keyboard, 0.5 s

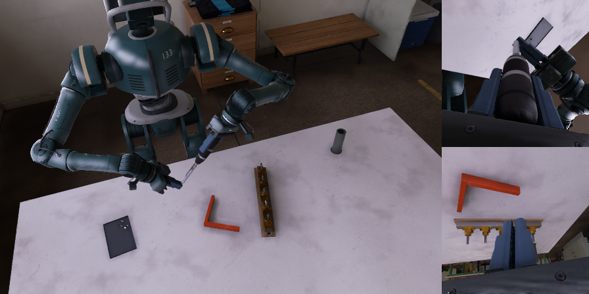R -202 963 747, 58 78 22, -40 4 92, 3. L -90 831 794, -61 76 -22, -49 -58 -64, 33. Base. Camera 1123, -4 72 69, 100 5 0

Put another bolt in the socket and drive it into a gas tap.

R> d7 r7 w1 i1 x2 L> x33
